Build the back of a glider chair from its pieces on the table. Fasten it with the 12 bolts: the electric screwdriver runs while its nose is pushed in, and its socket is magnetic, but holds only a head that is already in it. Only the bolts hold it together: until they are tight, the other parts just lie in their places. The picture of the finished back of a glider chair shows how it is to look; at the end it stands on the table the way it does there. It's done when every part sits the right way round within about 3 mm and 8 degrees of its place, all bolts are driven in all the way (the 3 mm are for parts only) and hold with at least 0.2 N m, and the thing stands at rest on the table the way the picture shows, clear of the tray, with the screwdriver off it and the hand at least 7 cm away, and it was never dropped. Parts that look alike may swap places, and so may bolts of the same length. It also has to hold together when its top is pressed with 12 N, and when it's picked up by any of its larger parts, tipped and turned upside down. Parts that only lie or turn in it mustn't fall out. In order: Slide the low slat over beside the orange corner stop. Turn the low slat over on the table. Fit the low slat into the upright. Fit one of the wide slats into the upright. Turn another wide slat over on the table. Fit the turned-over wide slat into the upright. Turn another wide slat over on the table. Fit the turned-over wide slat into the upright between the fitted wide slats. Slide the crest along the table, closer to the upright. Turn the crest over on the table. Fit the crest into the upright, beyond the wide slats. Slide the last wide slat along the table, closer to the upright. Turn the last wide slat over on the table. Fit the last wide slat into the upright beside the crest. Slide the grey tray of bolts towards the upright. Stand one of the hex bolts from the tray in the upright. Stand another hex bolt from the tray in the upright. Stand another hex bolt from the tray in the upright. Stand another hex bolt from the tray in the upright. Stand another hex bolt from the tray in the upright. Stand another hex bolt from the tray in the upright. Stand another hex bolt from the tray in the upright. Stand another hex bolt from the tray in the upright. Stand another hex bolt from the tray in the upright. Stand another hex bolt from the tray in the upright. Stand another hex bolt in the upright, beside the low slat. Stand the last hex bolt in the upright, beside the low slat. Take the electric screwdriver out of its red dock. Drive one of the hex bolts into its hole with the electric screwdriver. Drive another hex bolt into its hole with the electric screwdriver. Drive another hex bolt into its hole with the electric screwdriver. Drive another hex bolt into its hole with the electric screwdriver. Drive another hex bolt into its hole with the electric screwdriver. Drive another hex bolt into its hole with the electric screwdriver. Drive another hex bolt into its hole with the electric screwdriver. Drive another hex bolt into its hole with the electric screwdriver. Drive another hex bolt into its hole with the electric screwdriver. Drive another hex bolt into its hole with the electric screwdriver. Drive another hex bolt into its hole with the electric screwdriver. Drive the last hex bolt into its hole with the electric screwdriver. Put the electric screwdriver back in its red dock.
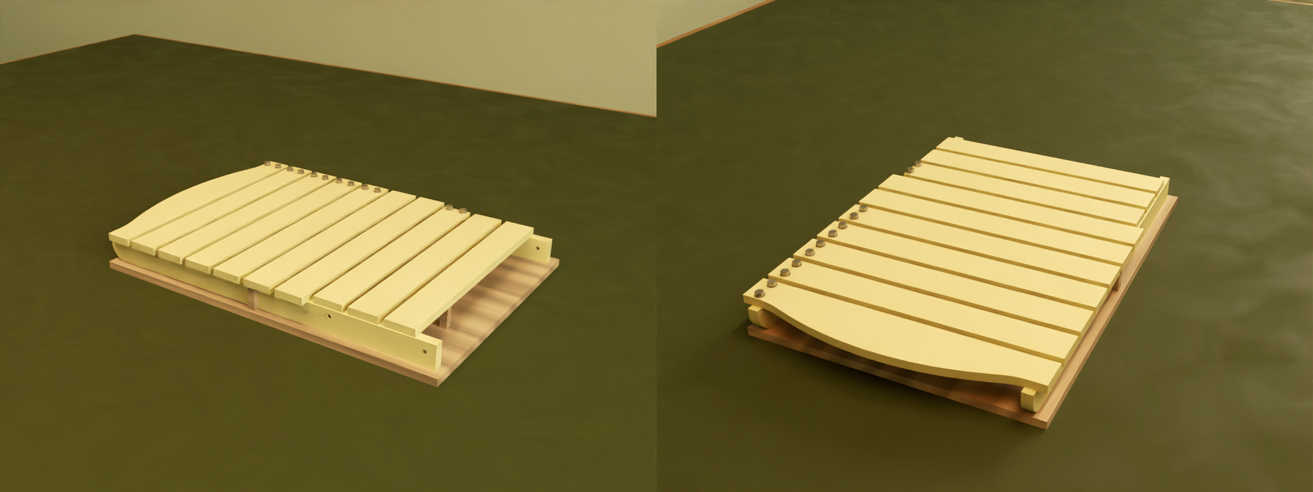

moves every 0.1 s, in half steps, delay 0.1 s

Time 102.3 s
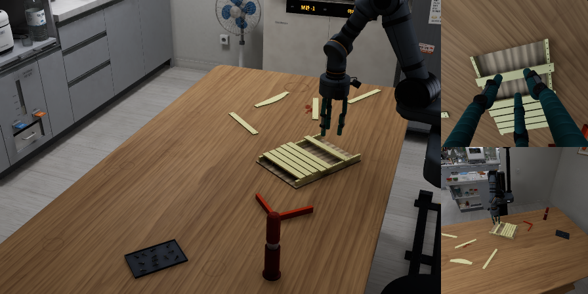C530 R595712655500600500590500457050e622592629

B500440499
B500438499
B500439500
B500444500
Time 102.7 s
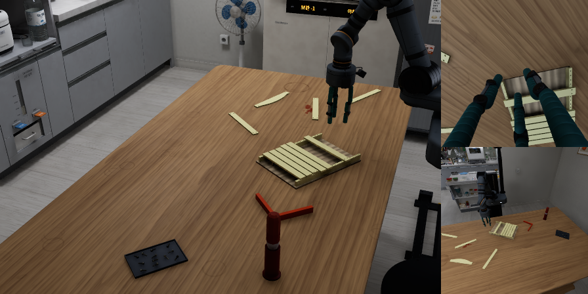C530 R605712680500600500590500457050e631592653

B499452500
B499461500
B500473500
R499500499 B501487500
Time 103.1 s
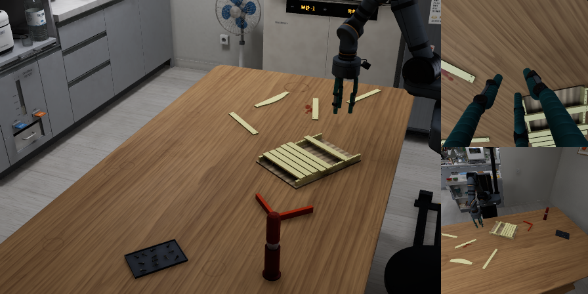C530 R613712698500600499590500457050e640592673

hold
hold
hold
hold
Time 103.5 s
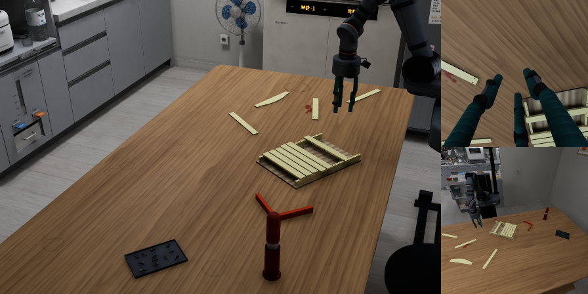C530 R613712699500600500590500457050e641592676

hold
hold
hold
hold
hold
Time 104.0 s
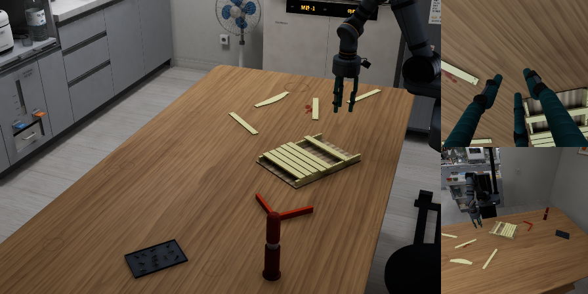C530 R613712700500600500590500457050e641592676

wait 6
R499500501500500500506
R494500511500504500500
R490500524500510500500
R481500546500518500500
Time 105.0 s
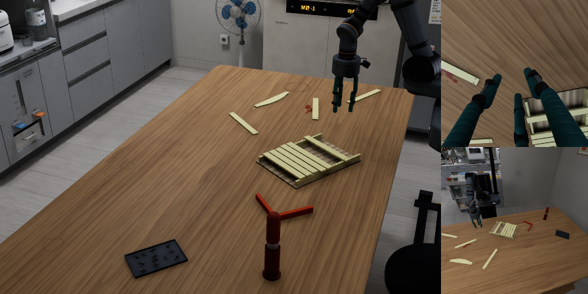C530 R612712701500600500590500456056e641592676

R471498565500526500500
R462498579500532500500
R456502584500534500500
R456504587501536501500
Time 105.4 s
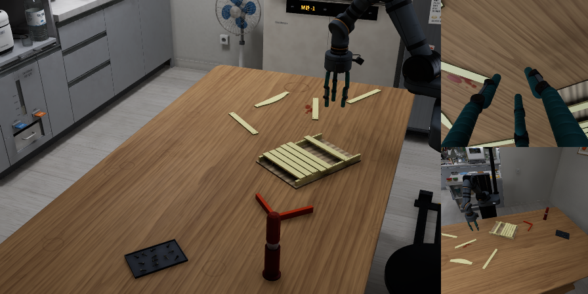C530 R606711713500600499580499441056e637597684

R456504590501536501500
R457502591501536501500
R459502590501534501500
R459498584503532503500
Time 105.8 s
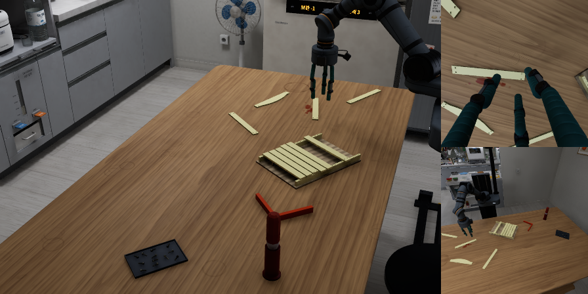C530 R597712733501600499562498421056e631608697

R460496577504530501500
R468496559504522501500
R479498539501514501500
R490498521501508501500
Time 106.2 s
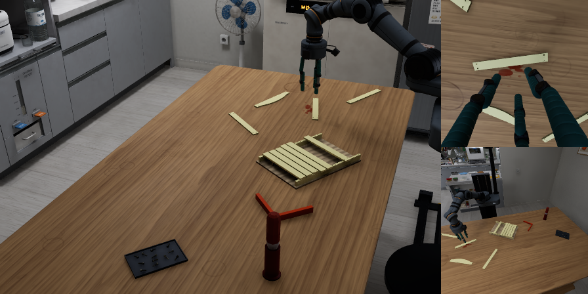C530 R590712748501600499543499410056e627622707

R497500508
hold
R497500500
hold
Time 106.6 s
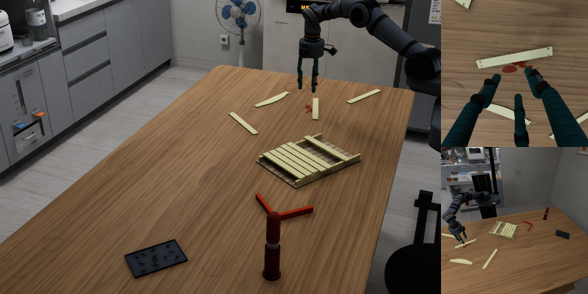C530 R588712751501600499540499408056e626625708

hold
hold
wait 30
B500498500
B500489500
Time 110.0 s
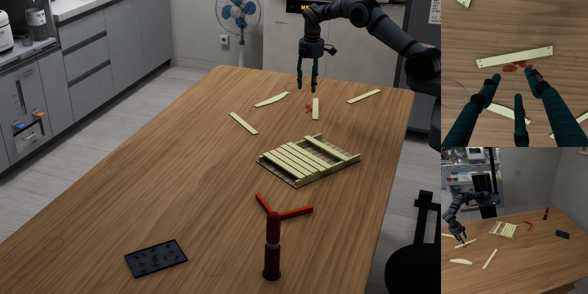C530 R588712751500600500540500408056e626625708

B500476500
B500469500
R503502506499500501500 B499474500
B499487500
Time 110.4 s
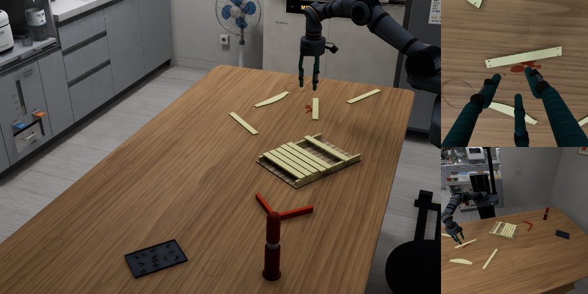C530 R591712759500600500540500408056e629625716

R497496491
hold
hold
hold
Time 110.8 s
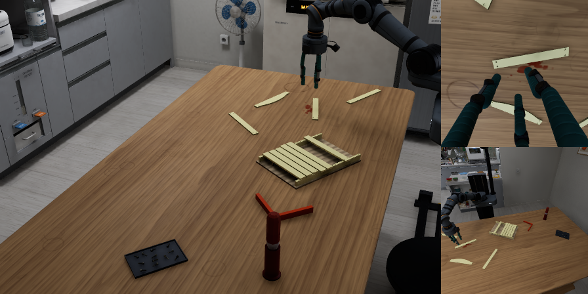C530 R592712761500600500540500408056e631624719

hold
hold
hold
hold
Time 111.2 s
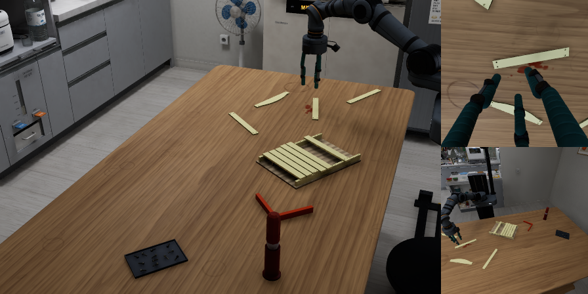C530 R593712761500600500540500408056e631624719

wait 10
R501502501500498500490
R504506504500494500500
R507514510500488500500
R511524520500480500500
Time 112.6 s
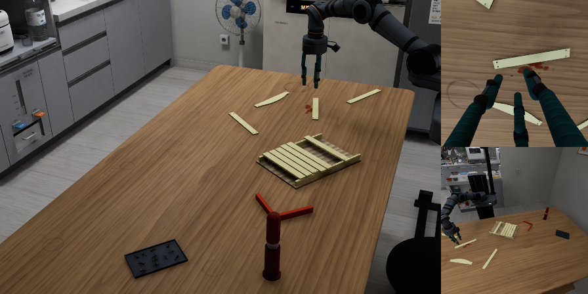C530 R593712762500600500542500409045e631625719

R515532527500472500500
R521534533500466500500
R522534534500462500500
R521540533501464501500
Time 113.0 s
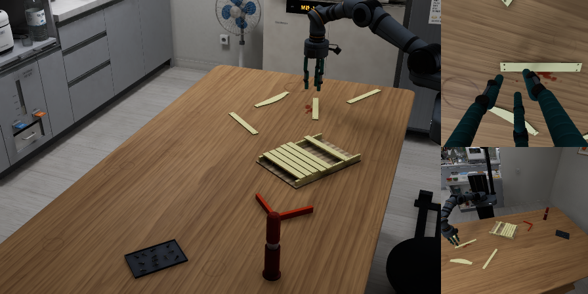C530 R596718767500600499559499419046e633629724

R516546529501470501500
R512548519500478500500
R507544513500486500500
R501534507501494501500
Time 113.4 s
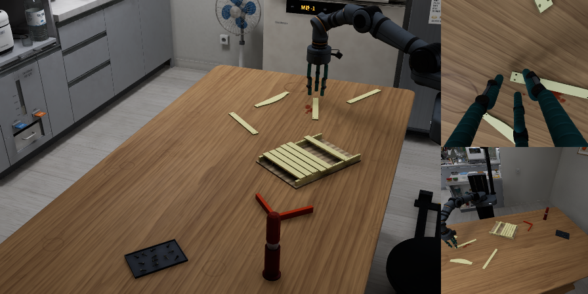C530 R600728773500600499576499435046e635637729

R499522504
R500512500
R500506500
hold
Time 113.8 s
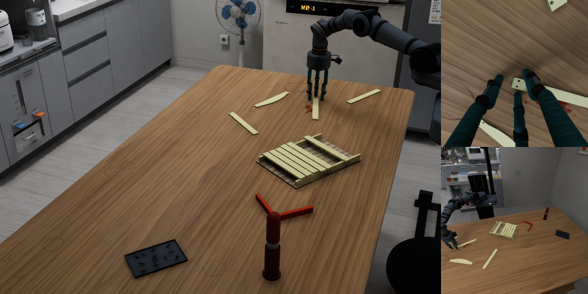C530 R600733774500600500578500437046e635640730

hold
hold
R500500500500500500482
hold
hold
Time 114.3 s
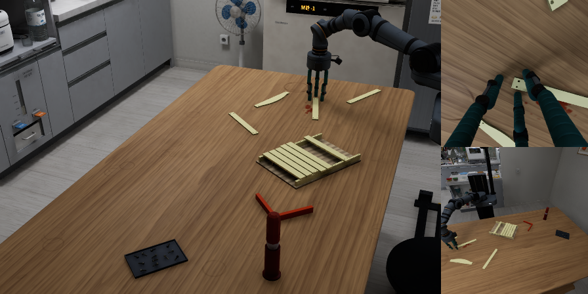C530 R600734774500600500578500437042e635640730

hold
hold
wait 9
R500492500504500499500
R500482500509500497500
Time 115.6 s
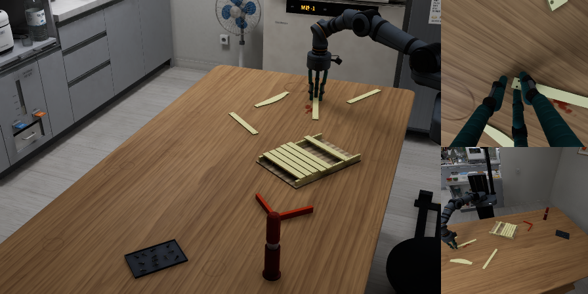C530 R600734774500600500578500437029e635640730

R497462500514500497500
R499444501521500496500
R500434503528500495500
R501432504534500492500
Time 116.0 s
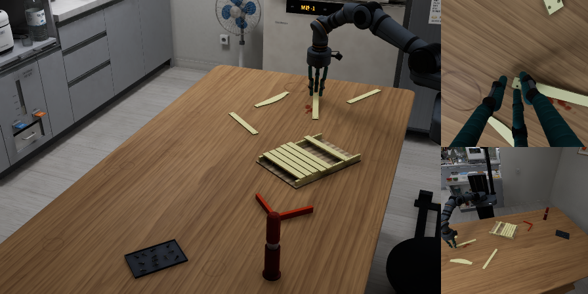C530 R600726774501599511578506437030e634629724

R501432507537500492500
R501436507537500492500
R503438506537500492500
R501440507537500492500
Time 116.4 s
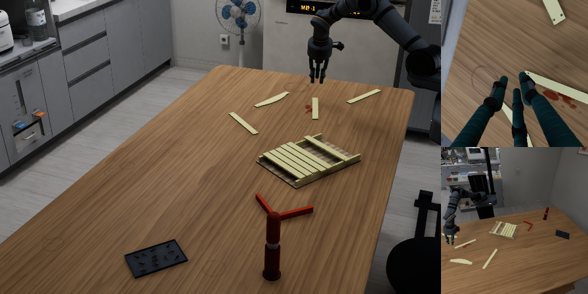C530 R601712775505593536578519441028e632614711

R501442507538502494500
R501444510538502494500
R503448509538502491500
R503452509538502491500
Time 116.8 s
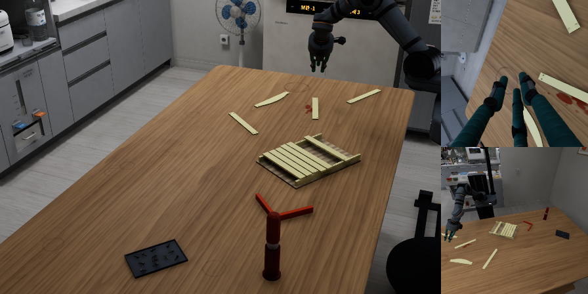C530 R601699777509580560579531447028e630607699

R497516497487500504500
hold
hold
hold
